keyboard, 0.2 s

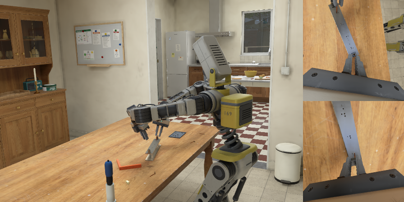R 23 620 1945, -26 97 5, -94 -26 20, 14. L -58 570 1728, 32 90 30, 69 0 -73, 10. Base. Camera 1481, -1 19 98, 100 4 0

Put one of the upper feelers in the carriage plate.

R> f2 w1 x14
